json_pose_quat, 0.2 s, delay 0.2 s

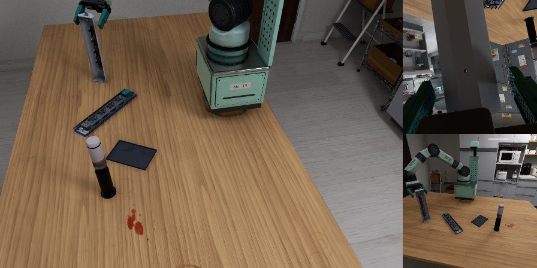R 499 -263 268, 43 76 -49, -87 49 0, 94. Camera 345 1025 859, -17 -70 -70, -98 22 2
{"arm": {"position": [0.499, -0.263, 0.268], "rotation": [0.435, -0.436, 0.746, 0.252], "gripper": 0.094}}

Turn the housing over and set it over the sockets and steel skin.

{"arm": {"position": [0.496, -0.266, 0.267], "rotation": [0.543, -0.391, 0.674, 0.314]}}
